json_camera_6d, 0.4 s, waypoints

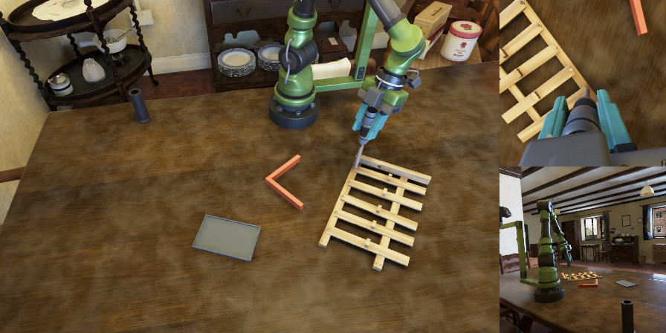R 287 -91 851, -22 77 60, -59 -59 55, 34. Camera 1508, -4 -67 -74
{"arm": {"position": [0.287, -0.091, 0.851], "rotation": [-0.780, 0.229, -0.583, -0.587, -0.591, 0.553], "gripper": 0.034}}

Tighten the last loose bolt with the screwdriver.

{"arm": {"position": [0.287, -0.088, 0.854], "rotation": [-0.781, 0.232, -0.580, -0.587, -0.592, 0.552], "gripper": 0.000}}
